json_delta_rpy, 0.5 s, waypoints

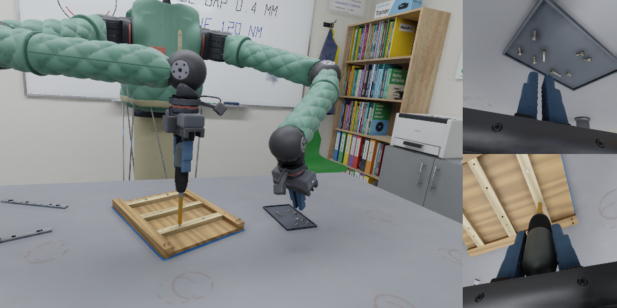R 820 -41 179, 0 -1 -100, 97 26 0, 31. L 814 294 53, -21 42 -88, -90 -43 1, 7. Camera 1452 -152 362, -91 33 -23, 33 94 7

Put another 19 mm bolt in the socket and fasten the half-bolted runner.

{"right": {"position": {"x": -0.4, "y": 0.1, "z": -5.8}, "rotation": {"roll": 0.4, "pitch": 0.2, "yaw": 0.0}, "grip": 0.00}, "left": {"position": {"x": 0.1, "y": -0.1, "z": 0.2}, "grip": 0.08}}
